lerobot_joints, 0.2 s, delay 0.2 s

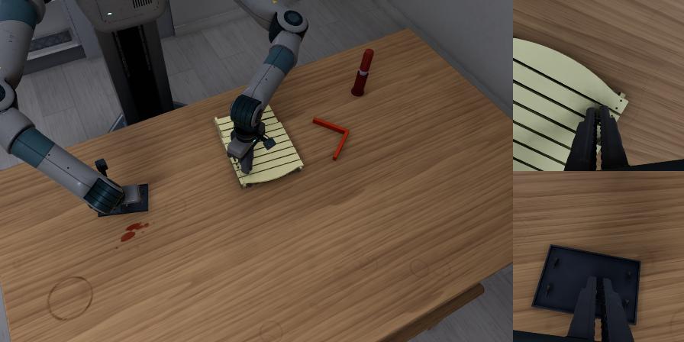R joints 83 29 -108 65 -63 87 46, 609 -232 31, -48 14 -87, 28 96 0, 8. L joints 74 24 -81 79 -105 89 84, 688 137 55, 0 1 -100, 51 -86 -1, 6. Torso joints 686. Base. Camera 1363 -197 1133, -50 27 -82, 46 89 2
{"right_j1.pos": 83.1, "right_j2.pos": 29.4, "right_j3.pos": -108.5, "right_j4.pos": 64.7, "right_j5.pos": -62.9, "right_j6.pos": 87.3, "right_j7.pos": 46.5, "right_grip.pos": 6, "left_j1.pos": 73.5, "left_j2.pos": 24.4, "left_j3.pos": -81.1, "left_j4.pos": 79.1, "left_j5.pos": -105.4, "left_j6.pos": 89.1, "left_j7.pos": 83.8, "left_grip.pos": 5, "t1.pos": 685.9, "forward.pos": 0.0, "left.pos": 0.0, "turn_left.pos": 0.0}

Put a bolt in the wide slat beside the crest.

{"right_j1.pos": 83.1, "right_j2.pos": 29.4, "right_j3.pos": -108.5, "right_j4.pos": 64.7, "right_j5.pos": -62.9, "right_j6.pos": 87.3, "right_j7.pos": 46.5, "right_grip.pos": 7, "left_j1.pos": 73.4, "left_j2.pos": 23.1, "left_j3.pos": -81.3, "left_j4.pos": 79.7, "left_j5.pos": -105.7, "left_j6.pos": 89.3, "left_j7.pos": 85.6, "left_grip.pos": 3, "t1.pos": 686.0, "forward.pos": 0.0, "left.pos": 0.0, "turn_left.pos": 0.0}
